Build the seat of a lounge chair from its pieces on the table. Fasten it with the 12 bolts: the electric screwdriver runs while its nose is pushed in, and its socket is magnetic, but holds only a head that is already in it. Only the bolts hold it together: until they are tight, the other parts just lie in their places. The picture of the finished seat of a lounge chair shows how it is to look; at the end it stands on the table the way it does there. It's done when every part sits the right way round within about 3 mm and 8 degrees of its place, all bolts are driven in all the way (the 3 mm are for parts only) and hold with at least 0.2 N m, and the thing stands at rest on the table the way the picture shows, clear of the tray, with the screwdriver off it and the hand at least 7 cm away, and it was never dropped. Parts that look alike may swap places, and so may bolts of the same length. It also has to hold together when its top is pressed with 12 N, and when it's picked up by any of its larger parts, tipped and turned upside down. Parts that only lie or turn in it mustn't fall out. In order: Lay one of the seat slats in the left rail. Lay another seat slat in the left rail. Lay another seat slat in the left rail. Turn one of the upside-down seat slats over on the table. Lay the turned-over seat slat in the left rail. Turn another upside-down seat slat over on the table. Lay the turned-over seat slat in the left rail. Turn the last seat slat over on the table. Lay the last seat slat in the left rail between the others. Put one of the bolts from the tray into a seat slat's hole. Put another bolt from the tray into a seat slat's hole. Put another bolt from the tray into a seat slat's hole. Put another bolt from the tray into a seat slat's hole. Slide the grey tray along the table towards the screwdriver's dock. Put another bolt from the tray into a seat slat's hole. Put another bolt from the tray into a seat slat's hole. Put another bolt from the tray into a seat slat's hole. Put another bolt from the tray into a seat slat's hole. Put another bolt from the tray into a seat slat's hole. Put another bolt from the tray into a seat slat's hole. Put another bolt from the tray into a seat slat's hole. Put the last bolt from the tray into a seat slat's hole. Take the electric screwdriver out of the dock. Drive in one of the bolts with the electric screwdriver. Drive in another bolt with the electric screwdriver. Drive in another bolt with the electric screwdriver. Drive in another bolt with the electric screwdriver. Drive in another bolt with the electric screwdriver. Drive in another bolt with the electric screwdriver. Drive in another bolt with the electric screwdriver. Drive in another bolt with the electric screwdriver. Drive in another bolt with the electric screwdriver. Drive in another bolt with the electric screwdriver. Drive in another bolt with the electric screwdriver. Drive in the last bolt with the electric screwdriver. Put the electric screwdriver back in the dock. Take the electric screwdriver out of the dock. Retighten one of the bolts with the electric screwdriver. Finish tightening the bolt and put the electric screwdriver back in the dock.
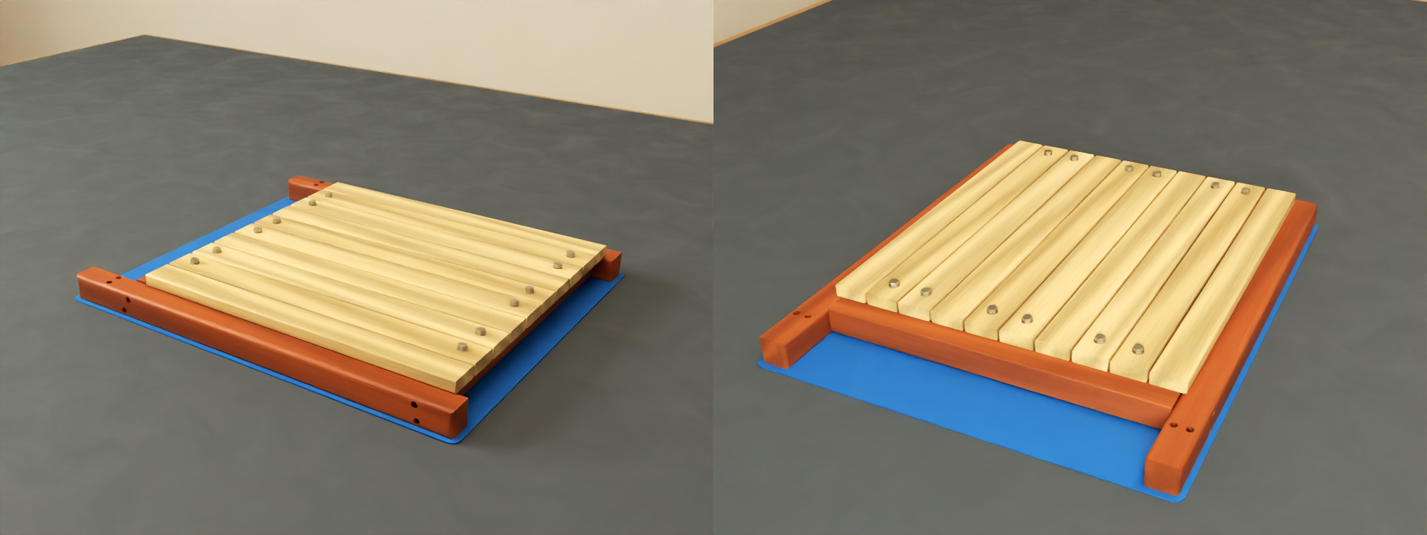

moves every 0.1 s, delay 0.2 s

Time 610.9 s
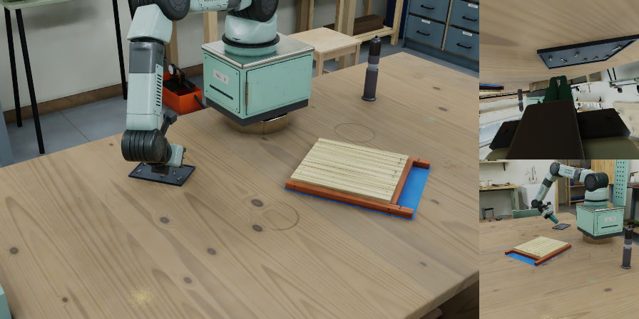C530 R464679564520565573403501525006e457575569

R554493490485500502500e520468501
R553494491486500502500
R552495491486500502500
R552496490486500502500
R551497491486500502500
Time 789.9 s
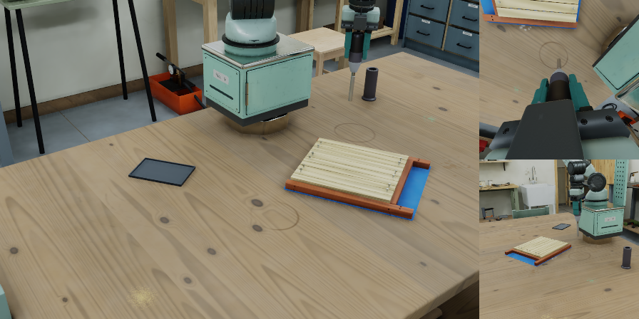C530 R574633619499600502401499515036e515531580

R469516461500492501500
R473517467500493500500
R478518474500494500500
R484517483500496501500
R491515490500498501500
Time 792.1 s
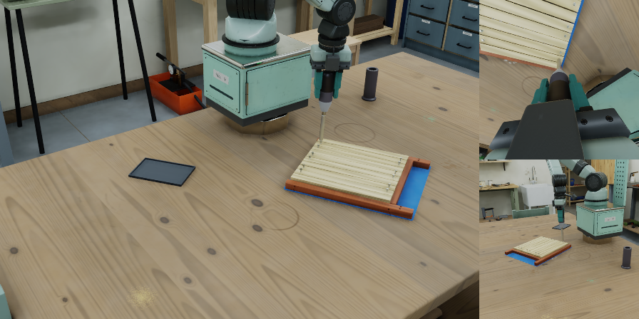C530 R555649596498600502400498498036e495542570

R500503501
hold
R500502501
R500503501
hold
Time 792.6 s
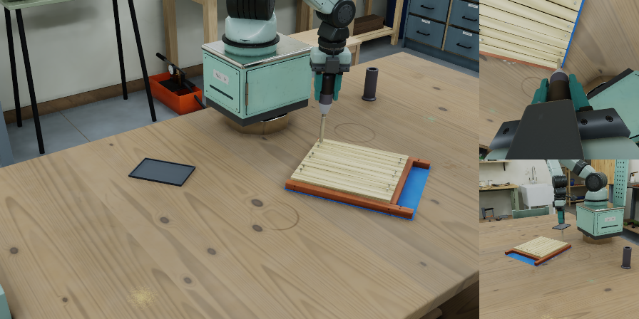C530 R555650596498600502400498498036e496543569

R499502500
hold
hold
R499501500500500500500
hold
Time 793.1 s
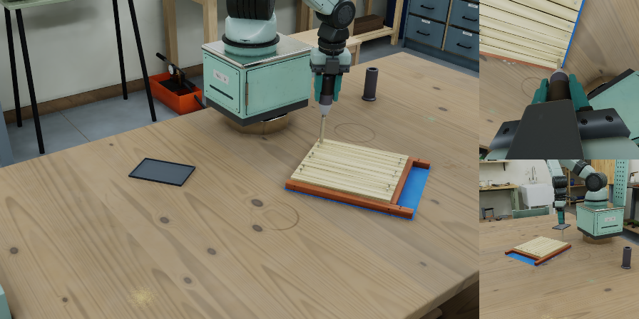C530 R555651596498600502400498498036e496543569

hold
R500502500
hold
hold
hold
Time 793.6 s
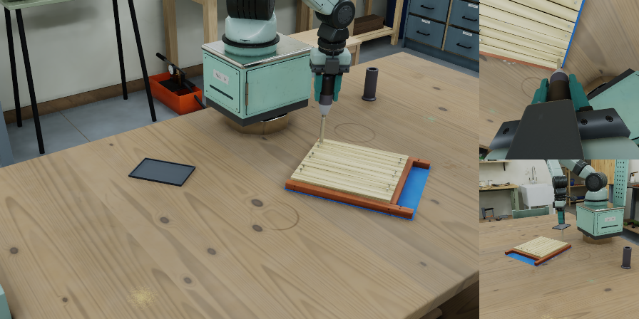C530 R555651596498600502400498498036e496543569

hold
hold
Re527461531
hold
R499501499
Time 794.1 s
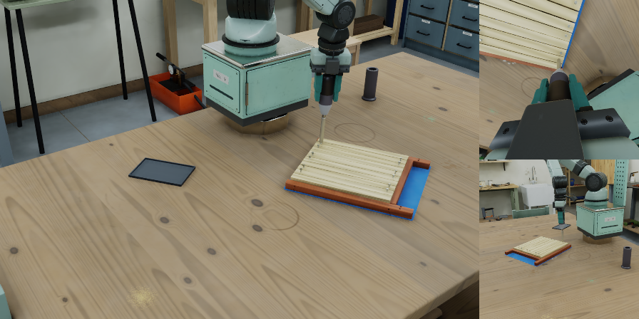C530 R555651596498600502400498498036e496543569

R499503500
hold
hold
hold
hold
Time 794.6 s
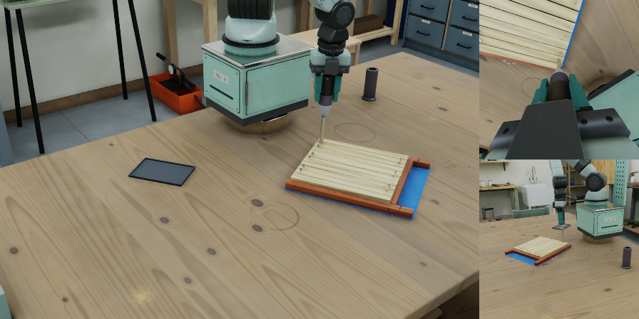C530 R555651596498600502400498498036e503533577

hold
hold
R499503500
hold
R499502500
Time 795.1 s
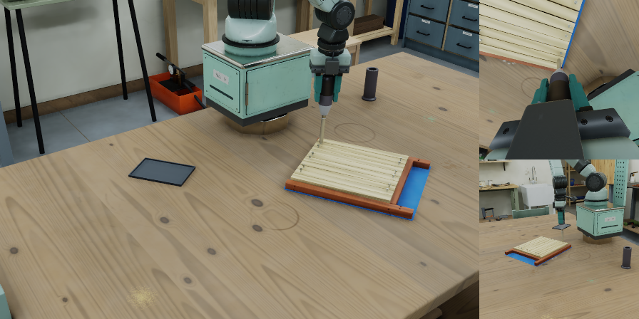C530 R555652596498600502400498498036e503533577

hold
hold
hold
hold
R500502500
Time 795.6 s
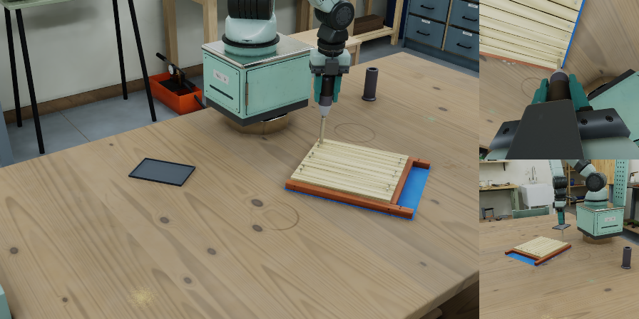C530 R555652596499600502400499498036e503533577

hold
hold
R499502500
hold
hold
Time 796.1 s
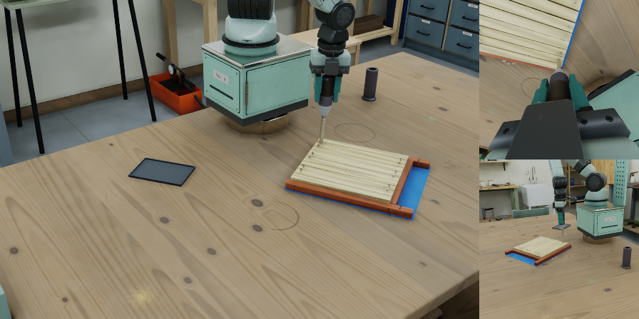C530 R555652596498600502400498498036e503533577

hold
R500503500
hold
hold
R499501500
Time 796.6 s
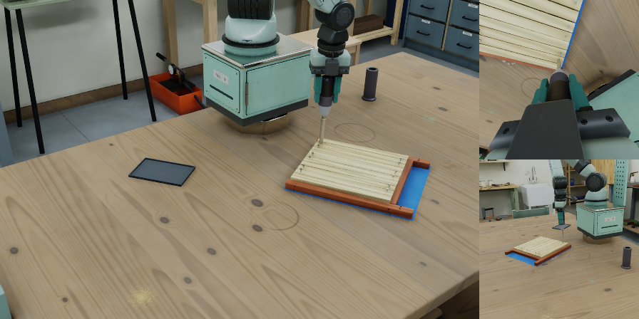C530 R555652596498600502400498498036e503534576

hold
R499502500
hold
hold
hold
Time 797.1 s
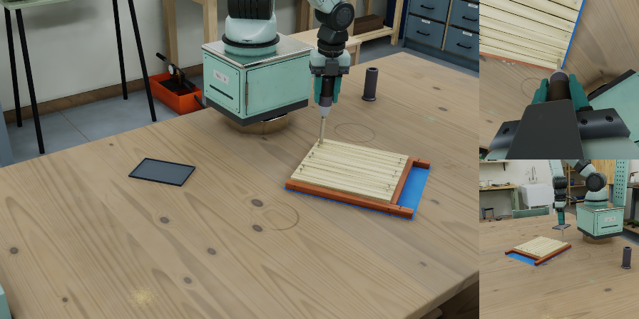C530 R555652596498600502400499498036e503534576

R500502500
hold
hold
R499502500
hold
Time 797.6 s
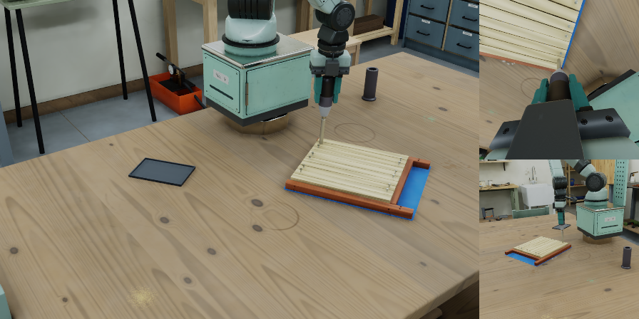C530 R555652596498600502400498498036e504534576

hold
hold
R499503500
hold
hold
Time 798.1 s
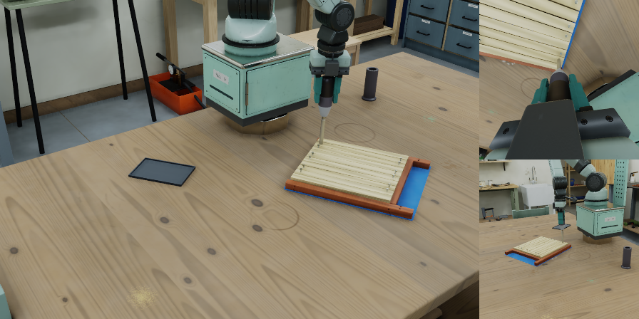C530 R555653596498600502400498498036e504534576

R500501499
hold
R499502500
hold
hold
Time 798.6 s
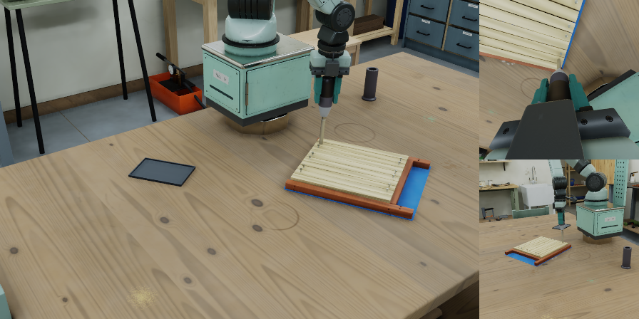C530 R555653596498600502400498498036e504534576

hold
hold
hold
hold
Re536469536
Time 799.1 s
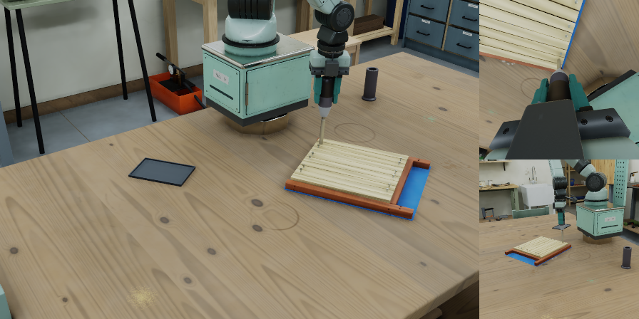C530 R555653596498600502400498498036e504534576

hold
R500501499
hold
hold
hold
